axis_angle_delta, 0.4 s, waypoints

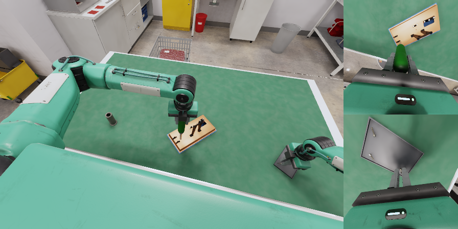R 472 -497 32, 0 0 -100, -99 -10 0, 10. L 460 50 242, 4 -1 -100, 17 -98 2, 33. Base. Camera 126 15 773, 56 14 -82, 23 -97 0

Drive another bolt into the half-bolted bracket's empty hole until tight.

right position: 0.1 0.3 -0.6; rotation: -0.65 -0.09 -0.76 0.7; gripper: 1.0
left position: 0.0 0.0 0.1; gripper: 2.3
